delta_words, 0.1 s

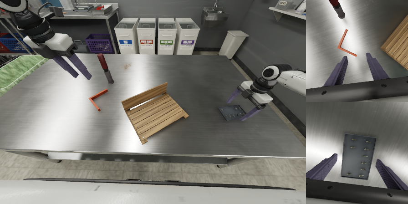R 491 500 348, 0 100 -1, 15 -1 -99, 116. L -316 275 377, 5 98 20, 98 -1 -20, 56. Base. Head 2 51. Camera 530, 0 78 63, 100 0 0

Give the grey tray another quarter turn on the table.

R down 13 tipaway 0 B500500500 E500500
